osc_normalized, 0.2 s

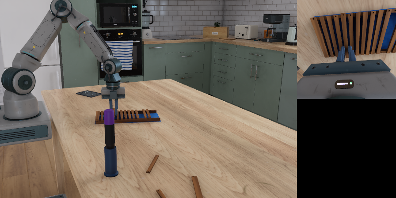R 469 -81 45, 0 1 -100, 96 -28 0, 11. Base. Camera 53 -1487 513, 38 89 -27, 92 -39 0

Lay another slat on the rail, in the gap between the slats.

[0.000, 0.001, -0.010, 0.000, 0.000, 0.000, 0.84, 0.000, 0.000, 0.000]
